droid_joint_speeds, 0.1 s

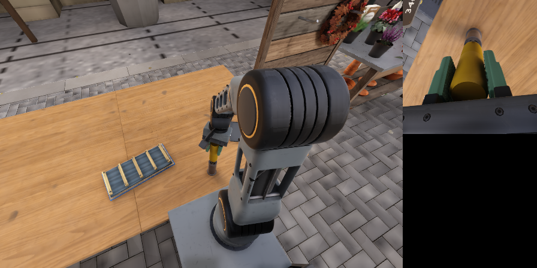R joints 15 2 136 9 55 23, 313 -44 218, -19 18 -96, 69 72 0, 36. Torso joints 513. Base. Camera 9 138 773, 56 -23 -80, -38 -92 0

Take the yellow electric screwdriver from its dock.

[0.01, -0.49, -0.31, -0.06, 0.79, 0.12, 0.72, 0.000, 0.000, 0.000, 0.00]
